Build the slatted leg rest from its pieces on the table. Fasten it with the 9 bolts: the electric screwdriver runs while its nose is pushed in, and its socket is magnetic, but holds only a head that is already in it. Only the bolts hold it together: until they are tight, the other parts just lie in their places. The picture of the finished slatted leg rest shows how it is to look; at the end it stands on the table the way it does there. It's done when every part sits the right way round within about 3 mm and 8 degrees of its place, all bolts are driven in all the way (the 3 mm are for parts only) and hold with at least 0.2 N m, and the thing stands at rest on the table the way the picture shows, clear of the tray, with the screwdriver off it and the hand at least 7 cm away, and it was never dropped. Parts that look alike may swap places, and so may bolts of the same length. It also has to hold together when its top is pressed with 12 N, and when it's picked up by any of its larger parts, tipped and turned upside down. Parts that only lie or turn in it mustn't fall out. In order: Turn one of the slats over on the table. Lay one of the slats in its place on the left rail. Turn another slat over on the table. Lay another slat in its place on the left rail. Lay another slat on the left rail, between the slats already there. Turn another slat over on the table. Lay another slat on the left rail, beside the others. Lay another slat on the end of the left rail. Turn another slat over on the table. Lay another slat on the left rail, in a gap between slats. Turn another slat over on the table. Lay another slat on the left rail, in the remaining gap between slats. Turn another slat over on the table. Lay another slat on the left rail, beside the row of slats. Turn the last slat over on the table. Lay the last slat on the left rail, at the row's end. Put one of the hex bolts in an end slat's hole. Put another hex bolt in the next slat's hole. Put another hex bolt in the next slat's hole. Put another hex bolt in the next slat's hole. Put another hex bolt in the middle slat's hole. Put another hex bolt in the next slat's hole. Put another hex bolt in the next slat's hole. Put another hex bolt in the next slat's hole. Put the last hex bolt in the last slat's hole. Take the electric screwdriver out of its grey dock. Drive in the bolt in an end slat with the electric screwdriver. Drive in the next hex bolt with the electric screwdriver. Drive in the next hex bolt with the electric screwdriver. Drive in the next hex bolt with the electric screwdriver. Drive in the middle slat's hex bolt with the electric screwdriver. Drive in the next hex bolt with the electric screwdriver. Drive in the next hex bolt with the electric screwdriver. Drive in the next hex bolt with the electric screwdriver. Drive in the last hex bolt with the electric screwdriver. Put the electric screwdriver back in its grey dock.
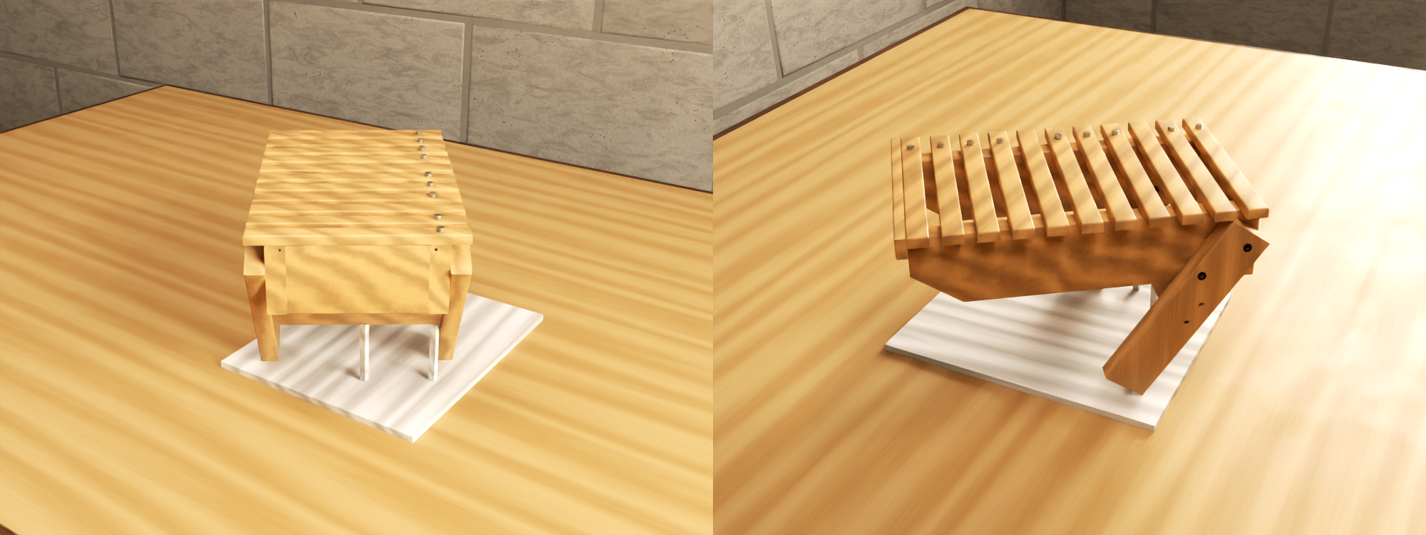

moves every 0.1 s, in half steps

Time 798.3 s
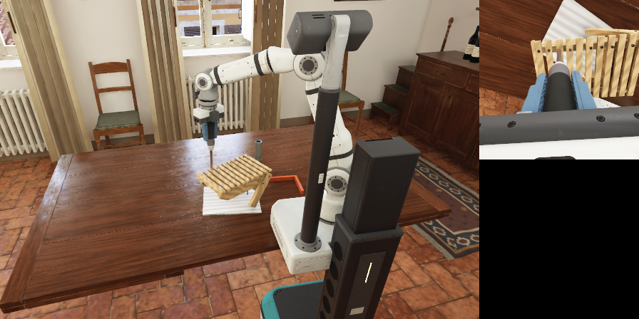C530 R471644531498600497576503565031e555560497

R500500500
hold
R500502500
hold
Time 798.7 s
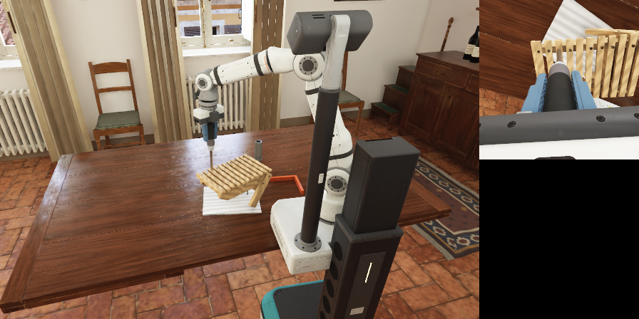C530 R471644531498600497576503565031e555560497

hold
R502500501
hold
R500502500
R500502500
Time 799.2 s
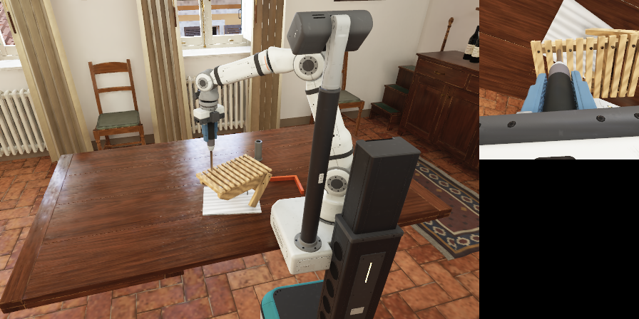C530 R471644531497600497576504565031e555560497

hold
hold
hold
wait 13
R500504500
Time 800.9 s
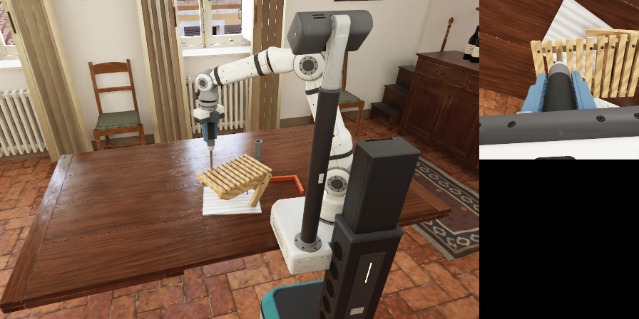C530 R471644531497600497576504565031e555560497

R500506500
R500508500
hold
hold
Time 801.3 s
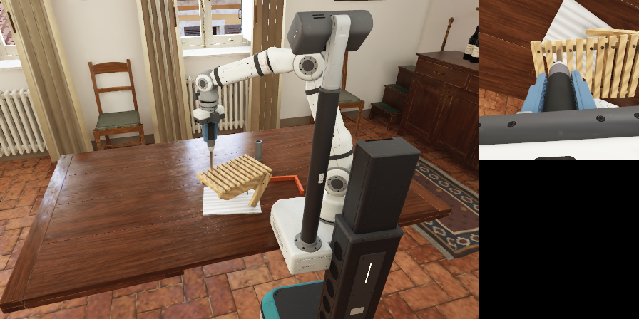C530 R471645531497600497576504565031e555560497

R500506500
R500508500
hold
hold
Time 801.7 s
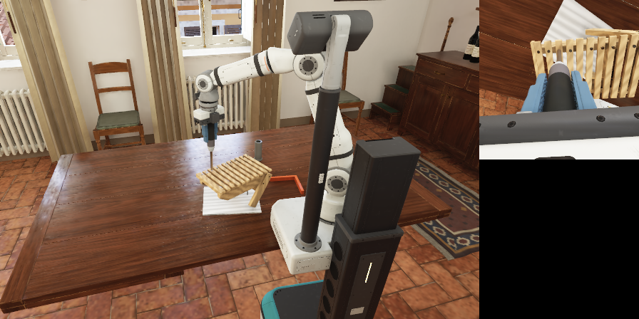C530 R471645531497600497576504565031e555560497

hold
R500508500
hold
hold
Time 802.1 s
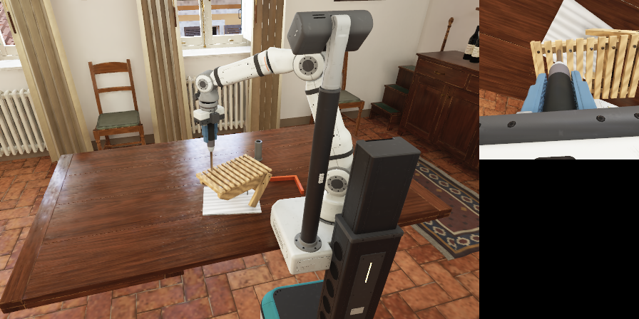C530 R471645531497600498576504565031e555560497

hold
hold
R500508500
hold
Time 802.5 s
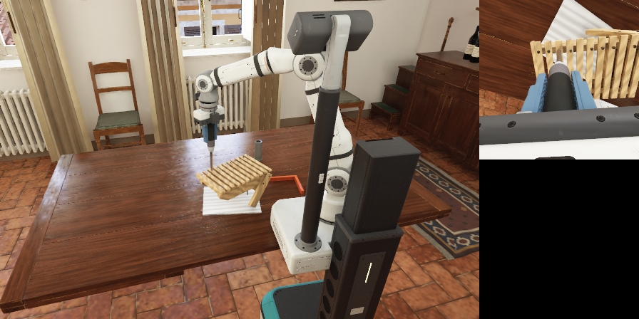C530 R471646531497600498576504565031e555561497

hold
hold
hold
R500508500
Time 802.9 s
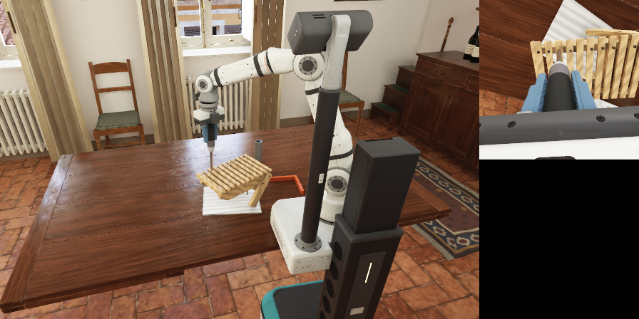C530 R471646531497600498576504565031e555561497

hold
hold
hold
hold
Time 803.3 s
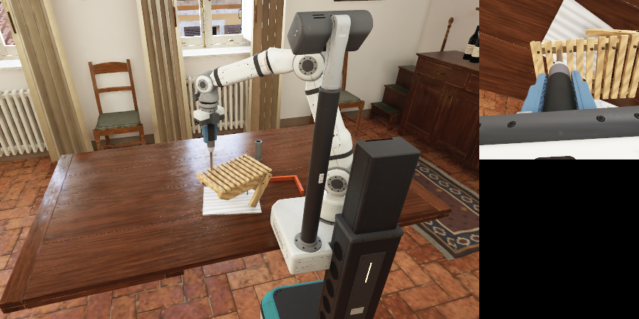C530 R471646531497600498576504565031e555561497

R500508500
hold
hold
hold
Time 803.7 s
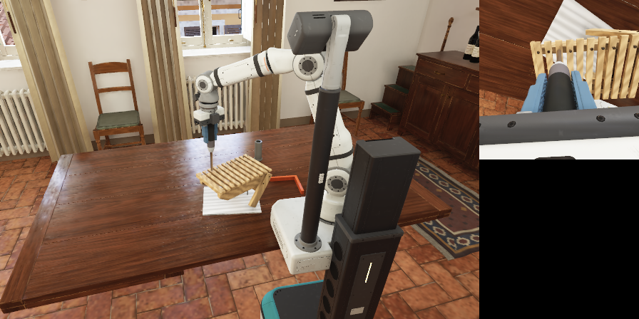C530 R471646531497600498576504565031e555561497

R500508500
hold
hold
hold
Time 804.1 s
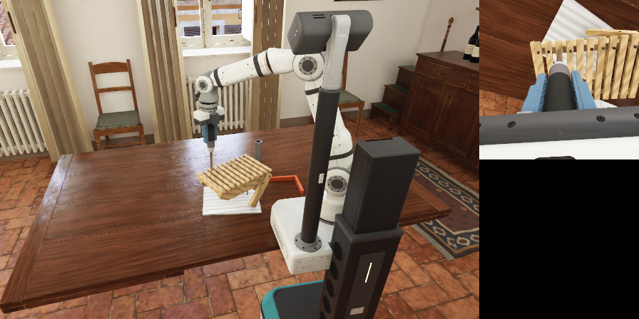C530 R471646531497600498576504565031e555561497

R500508500
hold
hold
hold
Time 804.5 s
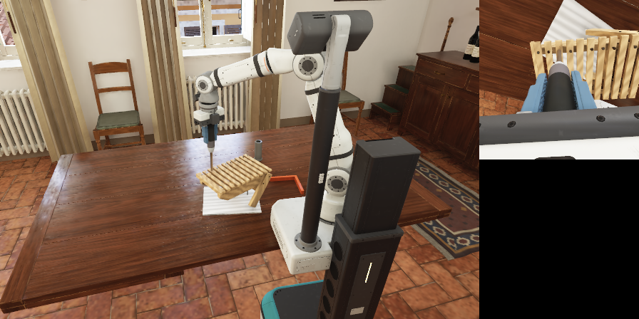C530 R471646531497600498576504565031e555561497

R500508500
hold
hold
hold
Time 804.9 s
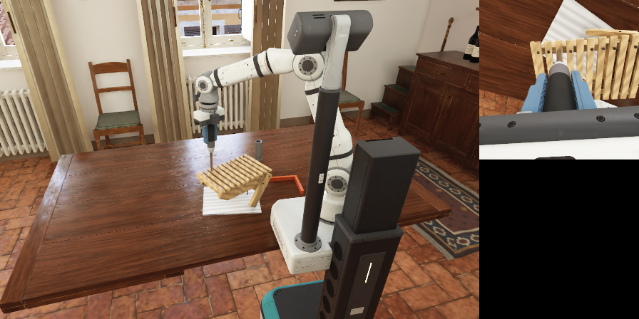C530 R471646531497600498576504565031e555561497

hold
R500508500
hold
hold
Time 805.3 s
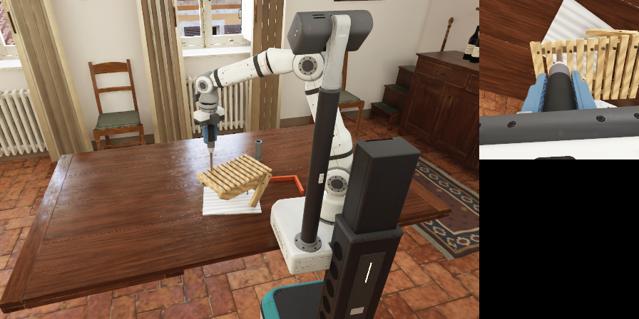C530 R471647531497600498576504565031e554561497

hold
R500508500
hold
hold
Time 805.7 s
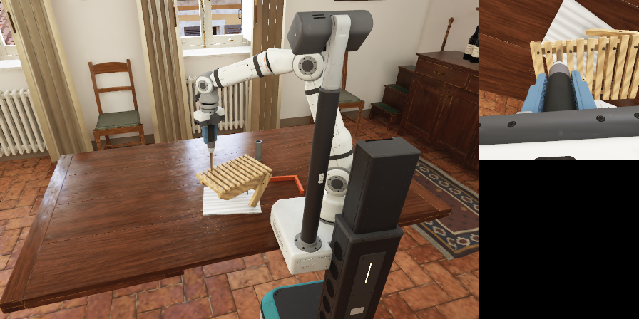C530 R471647531497600498576504565031e554561497

hold
hold
hold
hold
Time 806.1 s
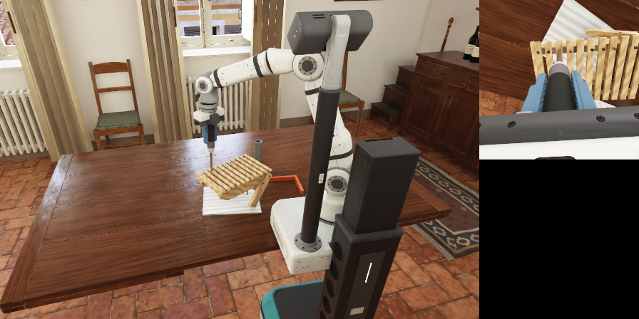C530 R471647531497600498576504565031e554561497

hold
hold
hold
hold
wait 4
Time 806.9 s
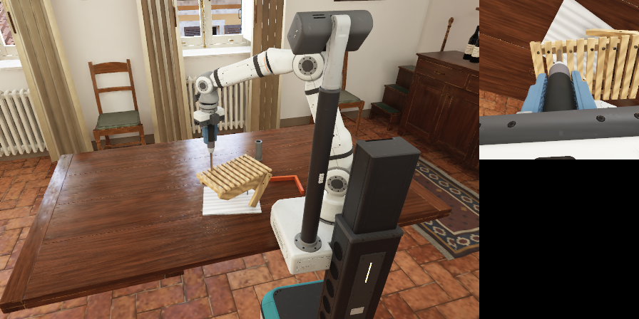C530 R471647531497600498576504565031e554561497

hold
hold
hold
hold
hold
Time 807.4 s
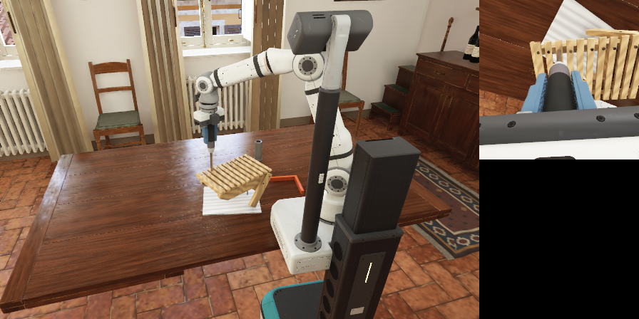C530 R471647531497600498576504565031e554561497

hold
hold
hold
hold
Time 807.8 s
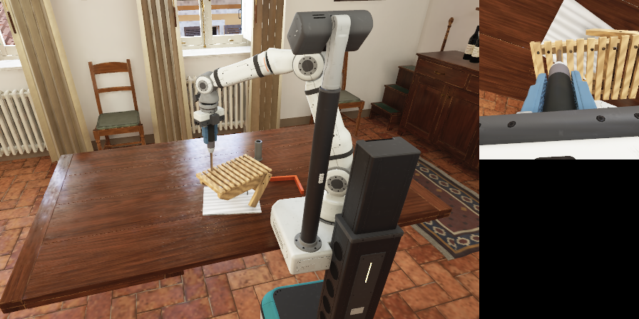C530 R471647531497600498576504565031e554561497

hold
hold
hold
hold
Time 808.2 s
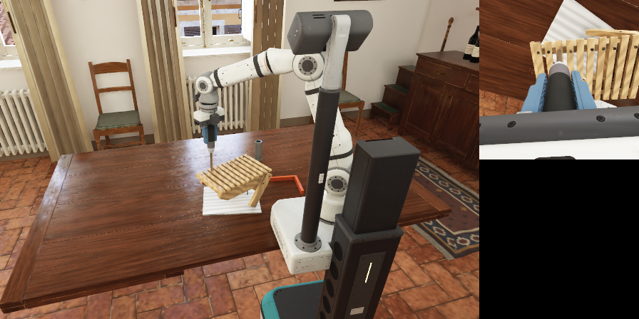C530 R471647531497600498576504565031e554561497

hold
hold
hold
hold
hold
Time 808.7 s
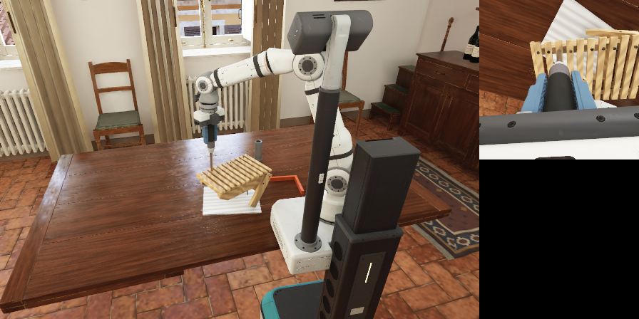C530 R471647531497600498576504565031e554561497

hold
hold
hold
hold
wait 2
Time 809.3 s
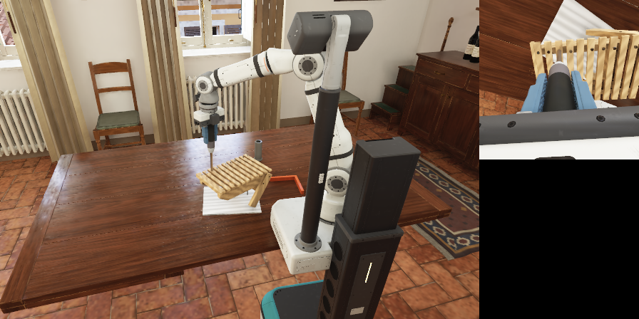C530 R471647531497600498576504565031e554561497

hold
hold
hold
hold
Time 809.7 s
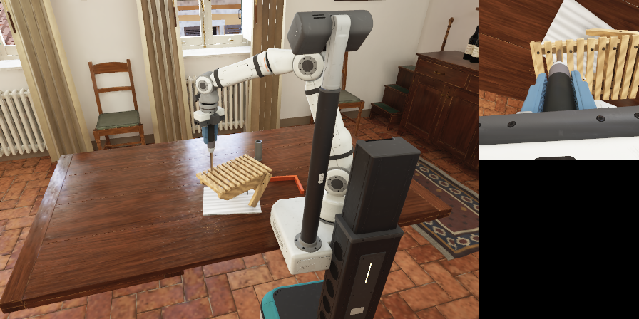C530 R471647531497600498576504565031e554561497

hold
hold
hold
hold
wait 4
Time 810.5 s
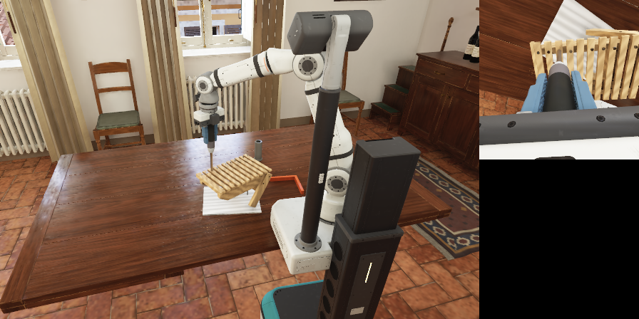C530 R471647531497600498576504565031e554561497

R500500500
R498468503
R496442502
R499448502
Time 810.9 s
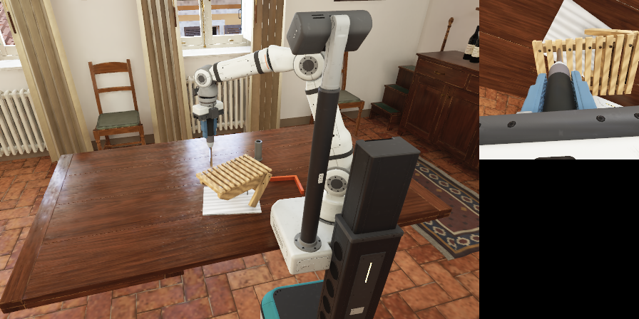C530 R471639531498600497576503565031e555560497

R503472499
R503496502
R507508504
R511516505
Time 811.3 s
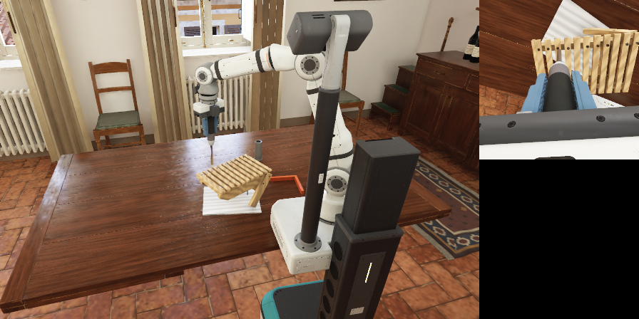C530 R472639532498600497576503565031e556560497

R510520507
R509516504
R508508503
R504502501
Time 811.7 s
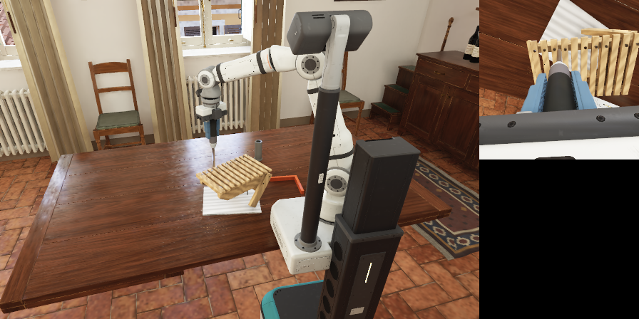C530 R474642533498600498576503565031e557560497

hold
hold
hold
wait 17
R502498501502496501500
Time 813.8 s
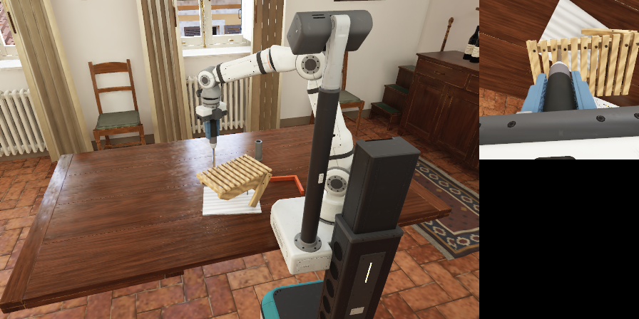C530 R473642533498600497576503565031e557560497

R502498501502490501500
R503496502500482500500
R504496505500474500500
R507498504501468498500
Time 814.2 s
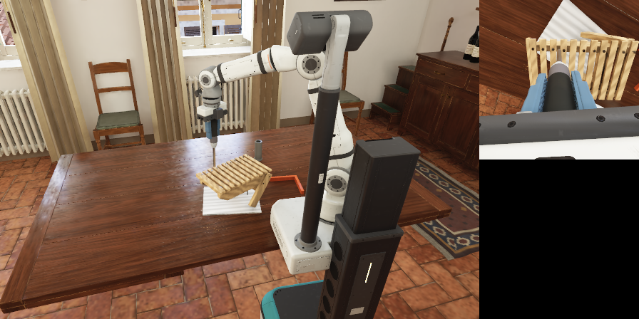C530 R474642533497600498568503574031e557560497

R508498503501466498500
R508498503500466500500
R508498503500466500500
R508498503500472500500
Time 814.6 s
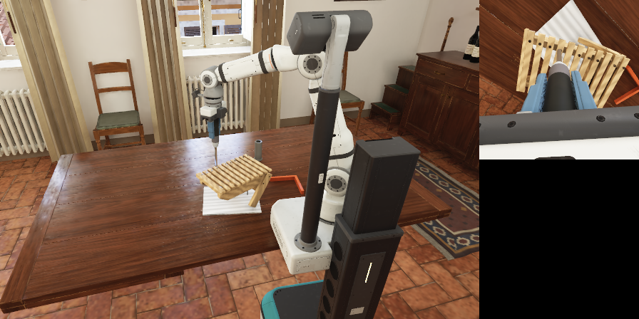C530 R476642534498600498547503588031e558559497

R506498502500478500500
R503498502500486500500
R503498502500490500500
hold
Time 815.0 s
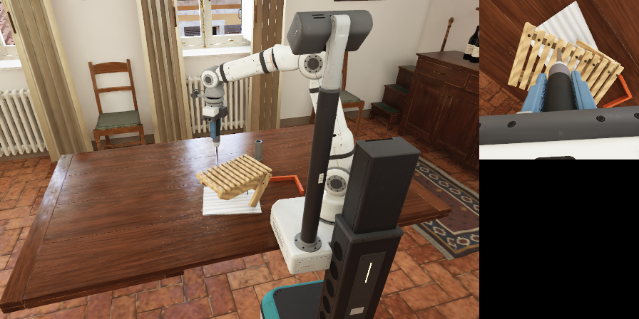C530 R477642534499600498536503593031e559559497

hold
hold
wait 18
R500500500
hold
